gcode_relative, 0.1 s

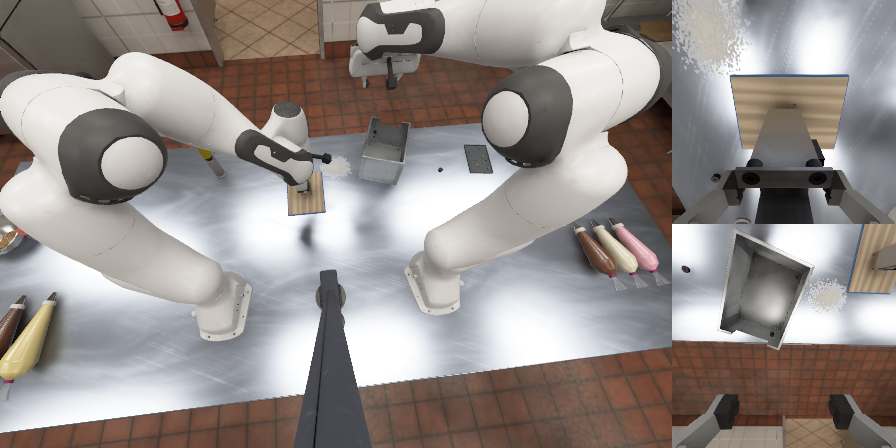R 596 -222 339, 1 2 -100, -3 100 2, 76. L 428 60 133, 0 0 -100, -100 0 0, 64. Camera -102 -6 889, 39 -4 -92, -11 -99 0

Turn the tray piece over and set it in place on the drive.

T1 G91 G1 X-4.5 Y-8.1 Z-8.4 A2.4 B-1.5 C3.2 S76.0
T2 G91 G1 X0.1 Y0.7 Z8.3 A-0.2 B0.0 C0.5 S63.8
